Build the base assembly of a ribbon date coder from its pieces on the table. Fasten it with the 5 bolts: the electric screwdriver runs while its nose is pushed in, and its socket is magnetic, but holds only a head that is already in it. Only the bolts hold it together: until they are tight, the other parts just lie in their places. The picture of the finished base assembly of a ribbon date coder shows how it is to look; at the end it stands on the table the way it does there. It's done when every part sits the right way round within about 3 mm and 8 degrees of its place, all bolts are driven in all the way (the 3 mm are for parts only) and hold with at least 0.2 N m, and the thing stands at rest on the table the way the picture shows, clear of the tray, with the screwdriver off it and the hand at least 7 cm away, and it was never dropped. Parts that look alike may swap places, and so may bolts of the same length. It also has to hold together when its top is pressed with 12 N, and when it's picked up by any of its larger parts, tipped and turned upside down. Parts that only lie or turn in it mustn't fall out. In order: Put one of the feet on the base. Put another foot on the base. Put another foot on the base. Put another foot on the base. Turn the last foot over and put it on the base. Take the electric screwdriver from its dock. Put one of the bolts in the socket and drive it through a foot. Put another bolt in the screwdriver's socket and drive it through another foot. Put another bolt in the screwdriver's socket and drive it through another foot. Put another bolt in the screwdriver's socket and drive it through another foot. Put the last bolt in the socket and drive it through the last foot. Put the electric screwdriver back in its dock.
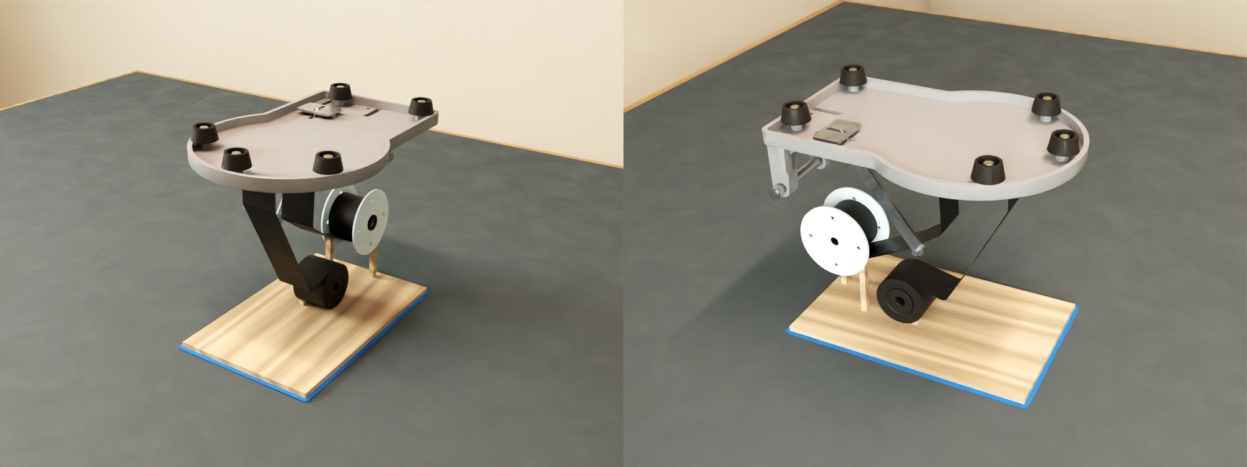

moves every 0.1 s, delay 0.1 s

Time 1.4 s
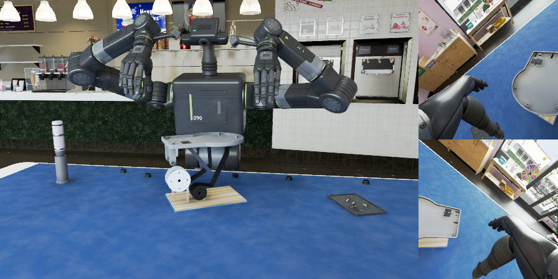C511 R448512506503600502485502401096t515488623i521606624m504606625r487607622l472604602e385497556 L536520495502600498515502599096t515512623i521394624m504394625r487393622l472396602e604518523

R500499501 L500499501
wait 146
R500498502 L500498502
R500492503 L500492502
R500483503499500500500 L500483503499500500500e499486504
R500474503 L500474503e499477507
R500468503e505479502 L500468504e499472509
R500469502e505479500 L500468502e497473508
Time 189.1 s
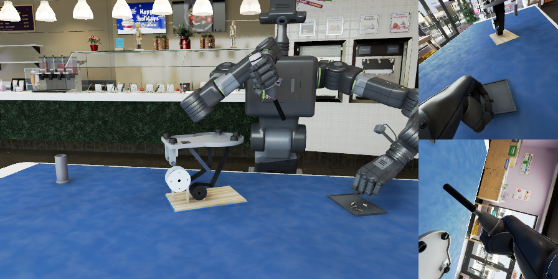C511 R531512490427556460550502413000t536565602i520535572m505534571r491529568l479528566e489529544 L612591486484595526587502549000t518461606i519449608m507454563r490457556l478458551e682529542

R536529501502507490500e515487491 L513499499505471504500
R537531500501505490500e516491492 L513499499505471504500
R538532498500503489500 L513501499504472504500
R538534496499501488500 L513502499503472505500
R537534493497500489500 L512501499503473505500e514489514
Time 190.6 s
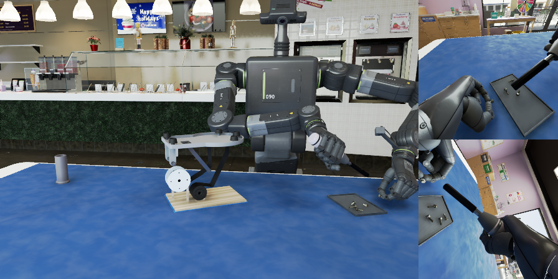C511 R581568472469578445552466422000t536565602i519535572m505534571r492528567l479528566e511548548 L625593482447585494490501600000t518461606i519449608m507454562r490457556l478458551e699523563

R511536483497494489500r498514484 L503500500499490502500
R508532490499496491500 L501499501499494501500
R505523495500498493500 L500498501500497500500
R503513498500499495500
R501505500500499497500 L499499501
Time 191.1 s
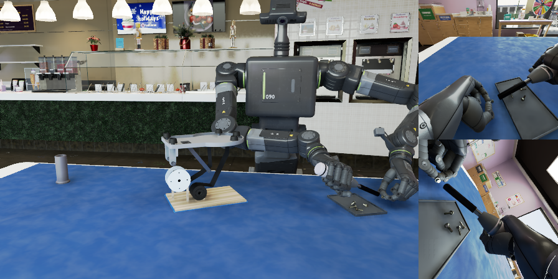C511 R587584465484580442551456426000t536565602i519535572m505534571r491528567l479528566e515555552 L626593481446583487478501598000t518461606i519449608m507454562r490457556l478458551e700526565

Ri502509481r498514485
hold
hold
hold
hold
hold
Rl499513479
Rr498515486
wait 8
Rr498515487l498512479
hold
hold
hold
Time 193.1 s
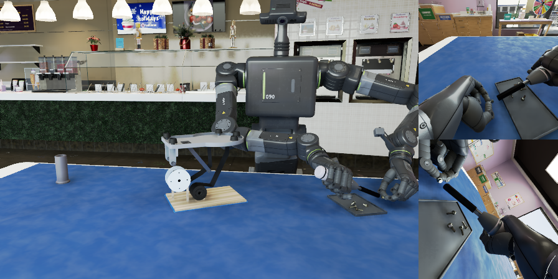C511 R587585465486580442551455427000t536565602i520535572m505534572r491529567l479528567e515556553 L626593481446583487478501598000t518461606i519449608m507454562r490457556l478458551e700526565

hold
hold
hold
hold
hold
Rl499513479
Li503512490
hold
hold
Rm500508483
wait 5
Lt501490495
hold
hold
Rr499515487
hold
hold
R501498502l498512479
R504499502
R506500503
R508501503r498515487 L499498501
R508502503
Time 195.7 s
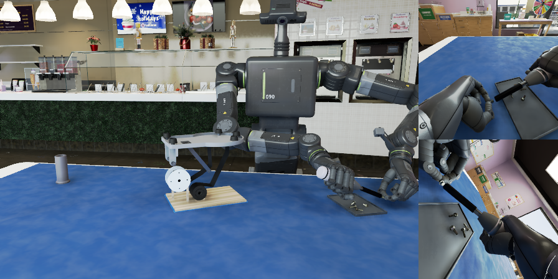C511 R589586466486580442551455427000t536565602i520536572m506534571r492529567l479528567e516556553 L626593481446583487478501598000t518461606i519449608m507454562r490457556l478458551e700526565

R507502502
R508502503
R507501503 Lt502490495
hold
L496496501
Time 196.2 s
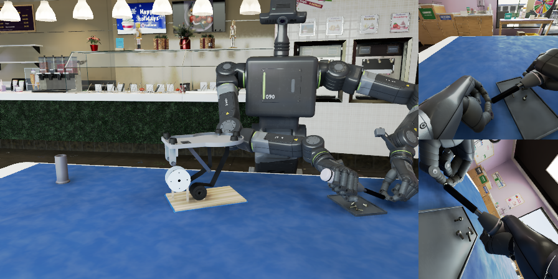C511 R592587466487580442551455427000t536565602i520535572m506534571r492529568l479528567e519556553 L627594481447584487478501597000t516461606i519449608m507454562r490457556l478458551e700526565

R503499503l499513479
R504499503
Rr498514486
R504499503
hold
R504499503
